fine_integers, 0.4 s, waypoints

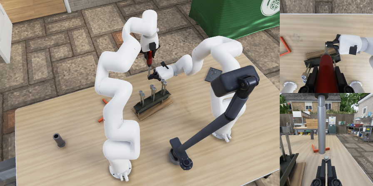R 531 -51 132, 0 100 1, 100 0 0, 3. L 523 -31 348, -1 -1 -100, 0 -100 1, 34. Camera -383 346 1256, 57 -19 -80, -35 -94 -2
53116,-5078,13207,-11996,-12058,-12130,284,52293,-3096,34801,31363,5,-147,3398

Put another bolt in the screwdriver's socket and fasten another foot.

53131,-4965,12992,-12028,-12059,-12124,284,52298,-3095,34902,31406,-3,76,0
